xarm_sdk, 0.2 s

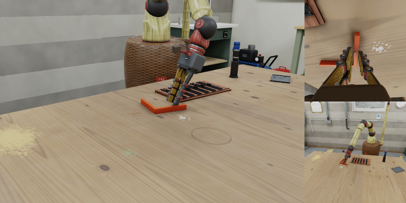R 747 -61 46, 12 -40 -91, 94 33 -1, 15. Base. Camera 1772 -333 389, -93 17 -32, 17 98 2
arm.set_servo_cartesian([747.1, -60.7, 45.8, -179.1, 24.5, 109.6])
arm.set_gripper_position(94)
base.move(0.0, 0.0, 0.0)

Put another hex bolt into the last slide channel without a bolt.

arm.set_servo_cartesian([746.5, -57.4, 45.8, -178.7, 33.6, 108.8])
